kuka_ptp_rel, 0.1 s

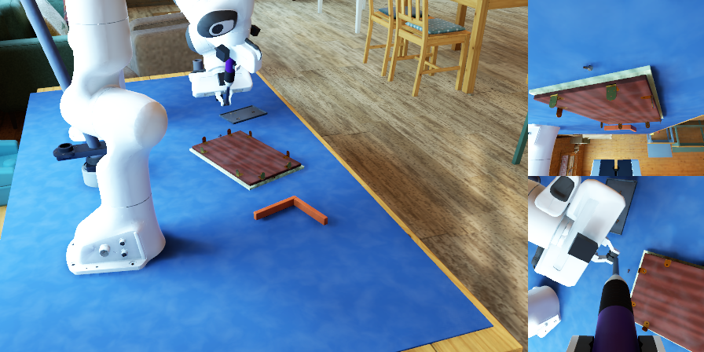R joints 39 1 10 133 41 29 -17, 419 86 277, 0 50 -87, 55 -72 -42, 31. L joints 31 6 -19 154 82 47 29, 422 200 108, -1 -71 -70, 100 -1 0, 2. Camera 60 -1442 758, 25 84 -49, 96 -29 -2

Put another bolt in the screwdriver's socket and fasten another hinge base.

R: GRIP(0.4)
L: GRIP(0.0)
